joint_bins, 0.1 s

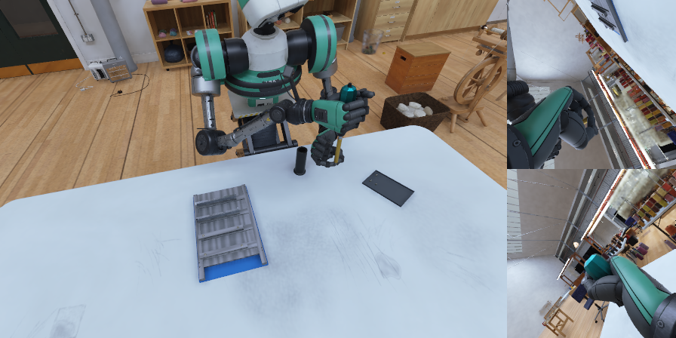R joints 45 11 -38 112 25 -27 96, 525 133 399, 7 99 13, 98 -9 20, 0, tips 35 64 103, 20 37 72, 5 36 72, -9 31 70, -21 29 68. L joints 3 21 -21 129 12 -17 -85, 531 82 207, 99 13 10, -12 99 -6, 0, tips 17 -41 106, 19 -53 108, 7 -45 63, -10 -43 56, -22 -42 51. Torso joints 213. Base. Camera 958 -239 694, -69 13 -71, 23 97 -5

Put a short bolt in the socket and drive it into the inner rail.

128 128 128 128 128 128 128 0 128 128 128 128 128 128 128 128 128 128 128 128 128 128 128 134 138 128 130 147 120 125 0 128 128 128 128 128 128 128 128 128 128 128 128 128 128 128 128 128 128 128
